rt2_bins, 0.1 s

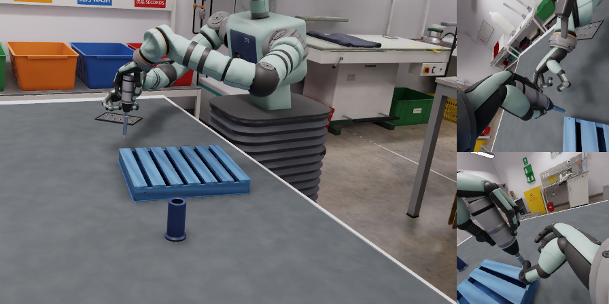R 612 173 145, 7 91 -41, 100 -7 0, 28, tips 12 11 91, 13 68 91, 5 37 62. L 607 203 197, 8 -3 -100, -57 82 -7, 26, tips 13 -18 104, 20 -56 105, 6 -56 105. Base. Camera 1025 1567 567, -46 -82 -35, -88 46 9

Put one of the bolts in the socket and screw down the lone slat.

0 128 128 128 128 128 128 164 128 128 128 128 128 128 128 128 128 131 131 126 128 132 133 220 128 128 128 128 128 128 128 128 128 128 128 128
